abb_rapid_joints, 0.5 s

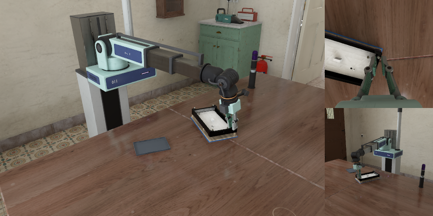R joints -9 86 136 135 12 -83 -79, 777 160 64, 3 21 -98, 100 -6 2, 13. Torso joints 605. Base. Camera 1396 -670 658, -72 53 -44, 61 79 -5
MoveAbsJ [-8.9,86.2,135.8,135.1,11.5,-82.8,-79.1], vmax, fine, tool0;
g_MoveTo 13.1;
Set_torso [605.0];
Set_base [0.0,0.0,0.0];

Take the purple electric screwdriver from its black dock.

MoveAbsJ [-9.4,88.7,133.4,132.7,11.4,-85.0,-77.6], vmax, fine, tool0;
g_MoveTo 18.1;
Set_base [0.0,-0.1,0.0];
